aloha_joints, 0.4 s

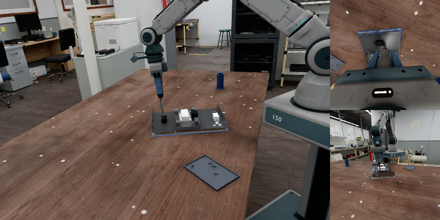R joints 61 46 5 81 -3 58 -25, 374 -495 150, -3 7 -100, -51 -86 -5, 34. Torso joints 524. Base. Camera 864 394 497, -45 -80 -40, -85 52 -7
[1.067, 0.804, 0.087, 1.407, -0.054, 1.010, -0.437, 0.31, 0.524, 0.000, 0.000, 0.000]

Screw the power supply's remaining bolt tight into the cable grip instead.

[1.080, 0.874, 0.095, 1.286, -0.040, 1.136, -0.458, 0.00, 0.524, 0.000, 0.000, 0.000]
